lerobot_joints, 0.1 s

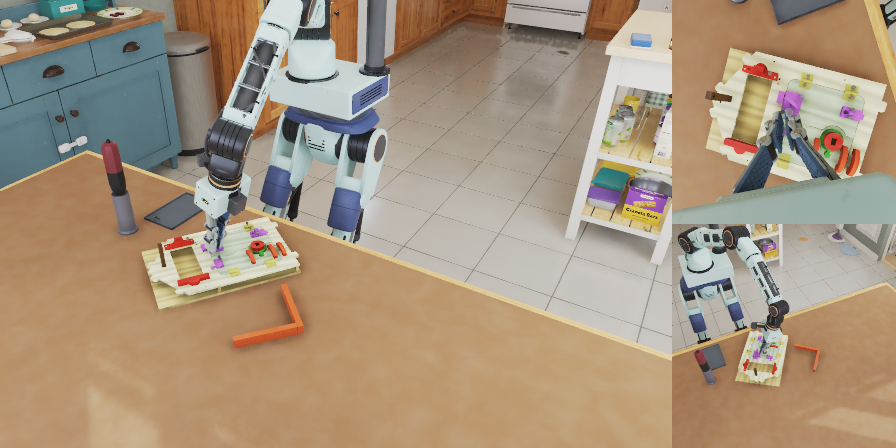R joints -31 65 -18 65 -1 60 115, 609 140 60, -4 -32 -95, -100 5 3, 6. Torso joints 372. Base. Camera 1338 923 773, -71 -46 -54, -54 84 0
{"j1.pos": -30.8, "j2.pos": 65.0, "j3.pos": -17.9, "j4.pos": 64.8, "j5.pos": -0.7, "j6.pos": 60.4, "j7.pos": 114.6, "grip.pos": 4, "t1.pos": 372.3, "forward.pos": 0.0, "left.pos": 0.0, "turn_left.pos": 0.0}

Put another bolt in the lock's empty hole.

{"j1.pos": -30.9, "j2.pos": 64.4, "j3.pos": -17.9, "j4.pos": 65.9, "j5.pos": -0.6, "j6.pos": 59.3, "j7.pos": 114.6, "grip.pos": 3, "t1.pos": 372.3, "forward.pos": 0.0, "left.pos": 0.1, "turn_left.pos": 0.0}
